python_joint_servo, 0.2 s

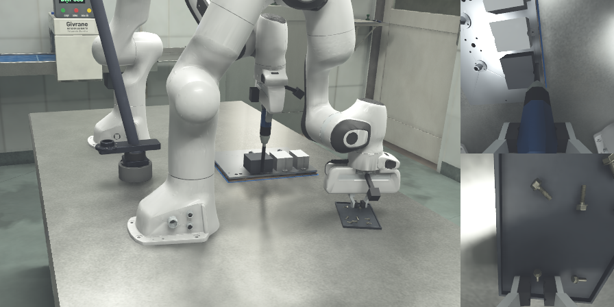R joints -12 27 5 141 -10 12 -72, 523 -404 15, 0 0 -100, -96 29 0, 12. L joints 73 16 -15 118 2 49 46, 363 -133 202, 2 6 -100, -20 -98 -6, 30. Camera -304 -1487 591, 36 88 -32, 93 -37 3
right.servo_j([-0.205, 0.465, 0.079, 2.463, -0.172, 0.218, -1.248])
right.gripper.move(0.012)
left.servo_j([1.279, 0.280, -0.259, 2.056, 0.034, 0.857, 0.805])
left.gripper.move(0.030)

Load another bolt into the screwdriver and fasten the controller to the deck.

right.gripper.move(0.009)
left.servo_j([1.278, 0.284, -0.258, 2.063, 0.036, 0.846, 0.804])
left.gripper.move(0.000)
